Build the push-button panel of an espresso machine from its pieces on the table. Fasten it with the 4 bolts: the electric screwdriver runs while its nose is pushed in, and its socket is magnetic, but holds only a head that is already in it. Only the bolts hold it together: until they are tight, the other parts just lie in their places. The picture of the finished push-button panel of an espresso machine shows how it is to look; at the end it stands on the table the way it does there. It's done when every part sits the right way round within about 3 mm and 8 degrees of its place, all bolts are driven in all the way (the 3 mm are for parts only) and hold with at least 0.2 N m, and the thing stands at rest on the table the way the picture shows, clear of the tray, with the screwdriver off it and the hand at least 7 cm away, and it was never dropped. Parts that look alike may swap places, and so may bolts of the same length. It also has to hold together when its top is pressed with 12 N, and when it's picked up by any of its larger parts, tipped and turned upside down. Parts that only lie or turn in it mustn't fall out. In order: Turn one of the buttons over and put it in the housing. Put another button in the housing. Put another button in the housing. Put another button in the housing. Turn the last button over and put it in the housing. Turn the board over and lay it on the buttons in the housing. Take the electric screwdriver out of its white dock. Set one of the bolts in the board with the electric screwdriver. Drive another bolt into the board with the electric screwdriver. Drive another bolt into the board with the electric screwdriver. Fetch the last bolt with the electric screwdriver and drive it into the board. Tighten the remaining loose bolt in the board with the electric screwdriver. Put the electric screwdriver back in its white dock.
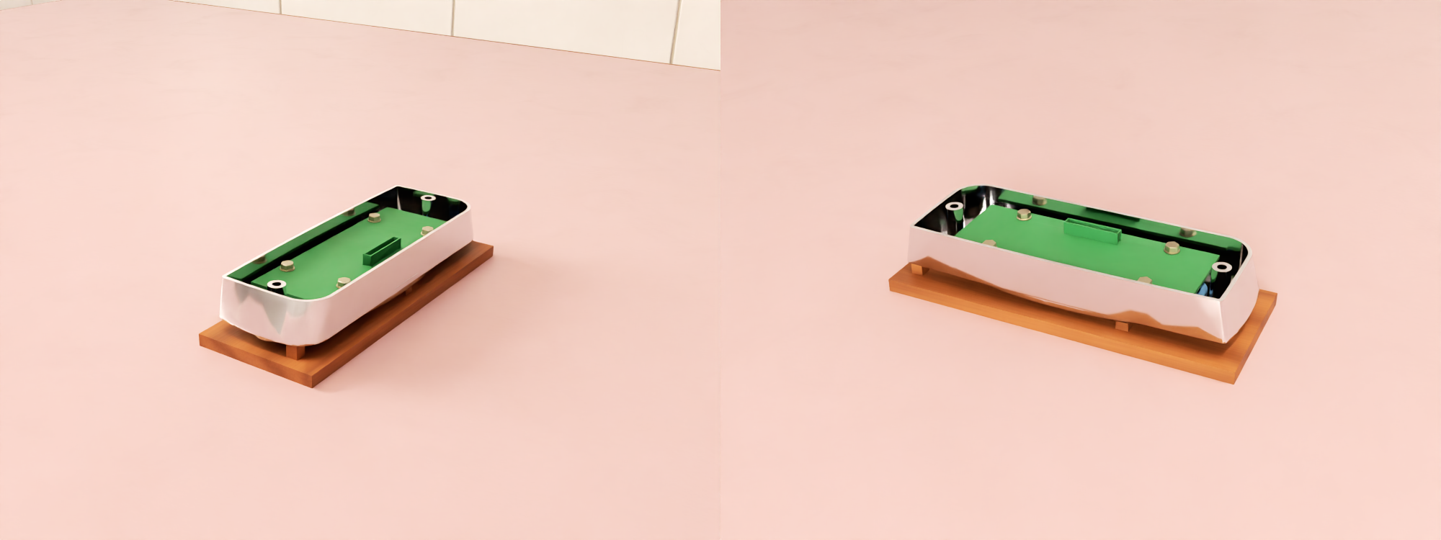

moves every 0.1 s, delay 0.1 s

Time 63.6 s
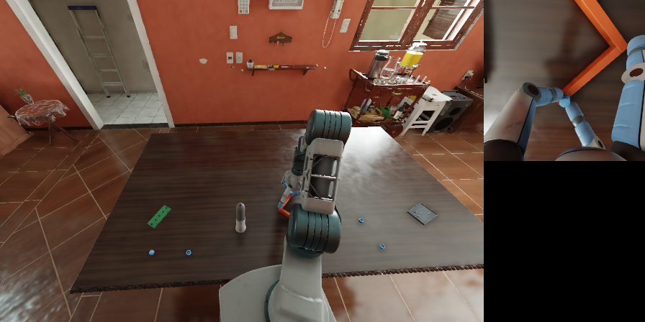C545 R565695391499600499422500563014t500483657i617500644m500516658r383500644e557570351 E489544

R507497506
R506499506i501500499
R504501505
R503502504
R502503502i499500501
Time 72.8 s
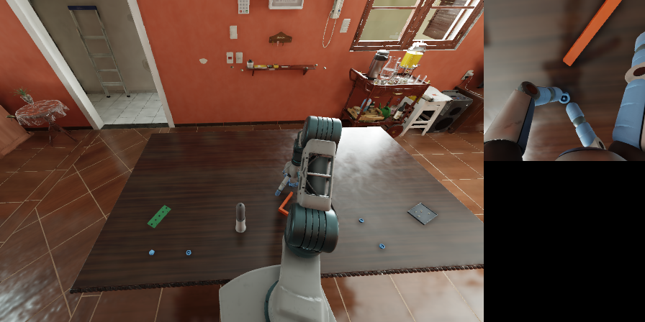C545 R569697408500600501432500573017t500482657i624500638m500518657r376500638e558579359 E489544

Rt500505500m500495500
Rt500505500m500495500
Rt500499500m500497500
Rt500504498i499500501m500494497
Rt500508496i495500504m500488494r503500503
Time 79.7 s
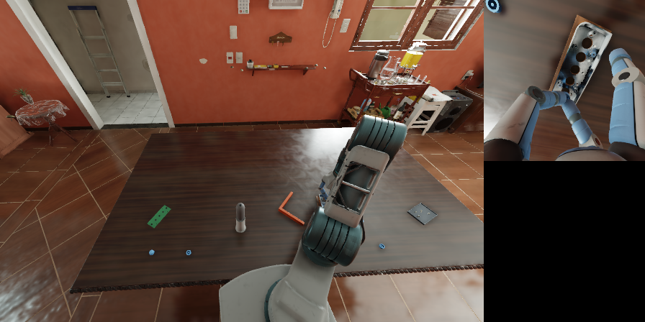C545 R607688379500600501412500547000t500491656i597500656m500508656r403500655e581568338 E489544

hold
hold
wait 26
R499504501500501500500
R497510503
R497513504500501500500
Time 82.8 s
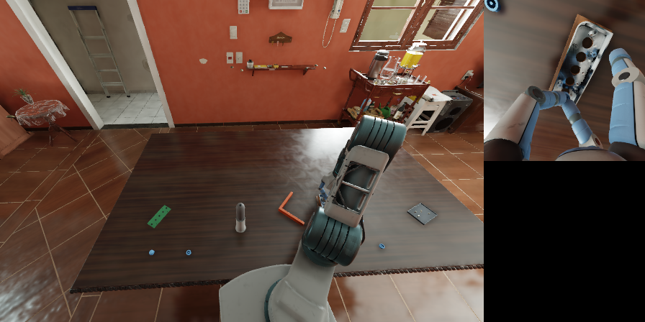C545 R607689380500600501412500547000t500491656i597500656m500508656r403500655e582569339 E489544

R499512502
R500509500
R501507499
R500504499
R500502499
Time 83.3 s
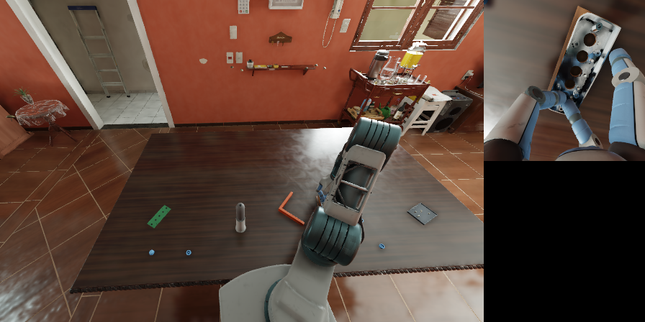C545 R606694380500600501412500548000t500491657i597500656m500508656r403500655e583572342 E489544

hold
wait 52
Rt500503499i505500497m500496498r495500498
Rt500499500i515500491m500501500r487500493
Rt500496500i519500489m500505501r480500488
Rt500495501i519500487m500506502r482500488
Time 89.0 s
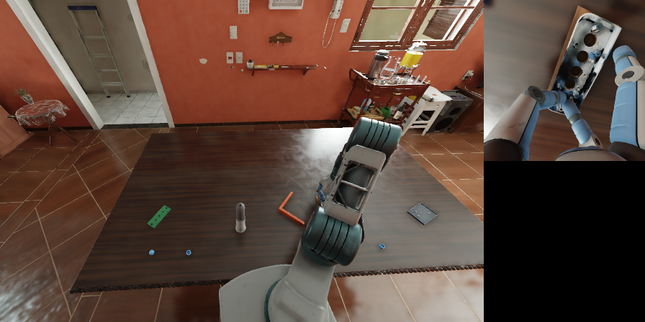C545 R606694380500600501412500548000t500490657i606500651m500508656r395500652e583572342 E489544

Rt500495501i515500489m500507502r487500490
Rt500495502m500508503r490500492
R500500500t500495502m500509503r494500495
R500499501t500494503m500509504
R500497501m500510504
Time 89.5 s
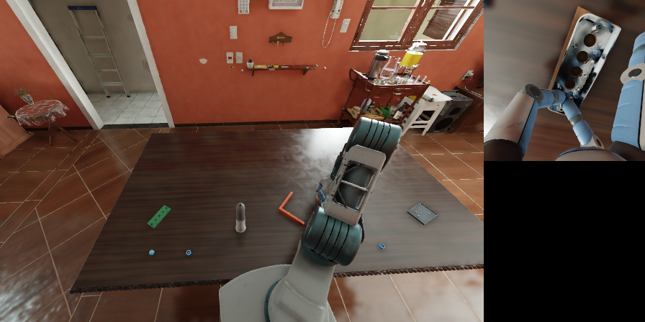C545 R606694380500600501412500548004t500488656i623500639m500511655r377500639e583572342 E489544

R501494500t500491502m500512503
R503488498t500491502m500512503
R506481495500501500500t500493501
R517477488500502500500t500496501m500503501
R530479480500503500500t500503499m500496499
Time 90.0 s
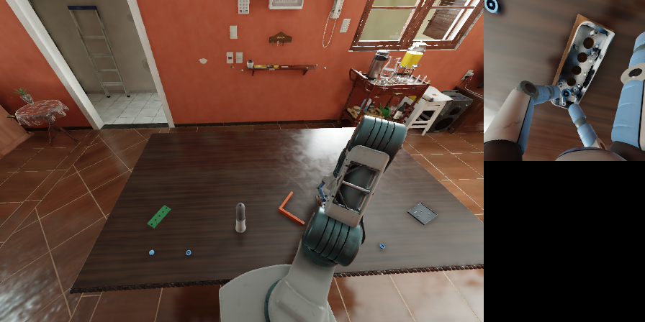C545 R608687379501600501413500549028t500478659i624500639m500524660r376500638e582569339 E489544

R538487474500504500500m500494498
R541494472499505500500t500504499
R542500474499505500500m500497499
R544503475500504500500
R543508476500504500500
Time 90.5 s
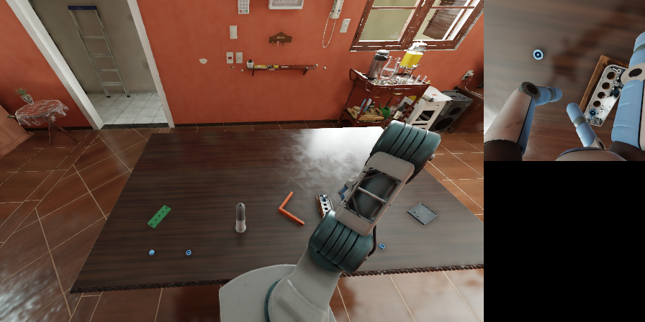C545 R631683364501600501417500556018t500482658i624500638m500519658r376500638e594568327 E489544

R539512476500504500500
R530512480500503500500
R522509485500502499500
R512505492
R504502497500501499500
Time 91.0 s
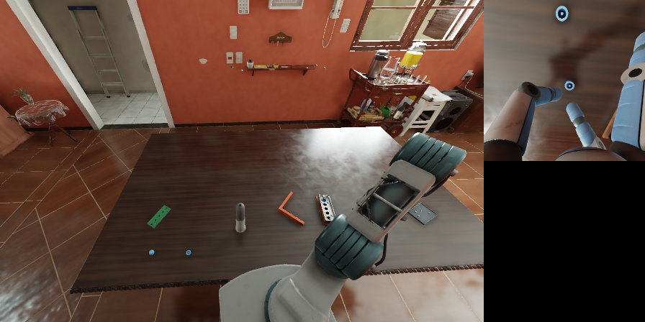C545 R645688355500600500420500559017t500482658i624500638m500518658r376500638e604572324 E489544

hold
hold
hold
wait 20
R498504499
R493511498
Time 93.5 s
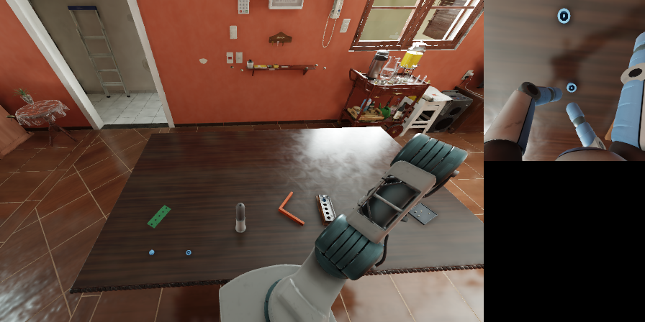C545 R646688355501600500420501560017t500482658i624500638m500518658r376500638e604572324 E489544

R491516497
R492518498
R495516498
R497510499
R499505500
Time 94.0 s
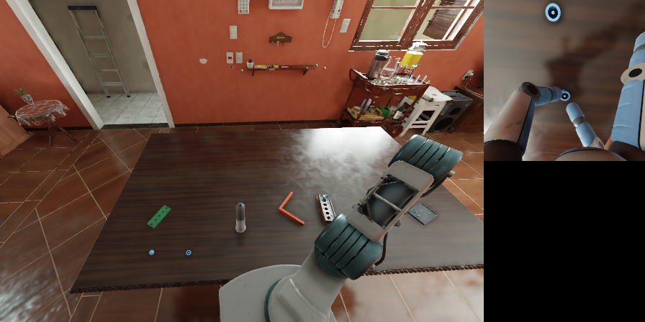C545 R642696354501600500420501560017t500482658i624500638m500518658r376500638e605575326 E489544

R499502500
hold
R500500500
Rt500505500m500495500
Rt500506500
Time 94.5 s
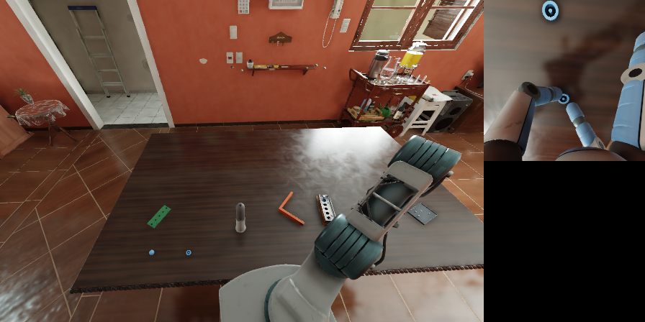C545 R642697354501600500420501560017t500482658i624500638m500518658r376500638e606575326 E489544

Rt500506500m500494500
Rt500502499m500497499
Rt500505496i499500501m500492495r502500502
Ri497500503m500491495r506500505
Rt500506498i495500504m500491496r507500506
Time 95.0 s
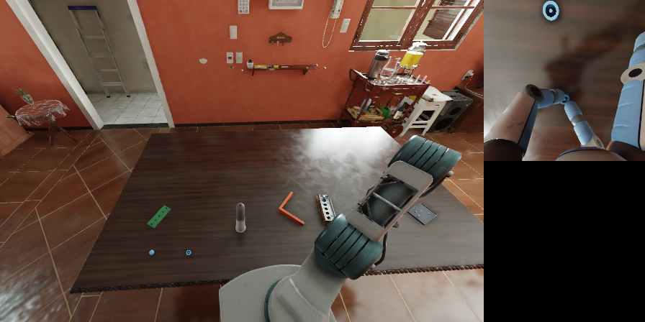C545 R642697354501600500420501560002t500490655i623500639m500510655r378500640e606575326 E489544

Rt500504499i495500504r507500505
Rt500504499i495500504m500494497r507500505
Rt500504498i493500505m500493496r507500505
Rt500505497i493500505m500492495r506500504
Rt500506497i493500505m500490495r506500504
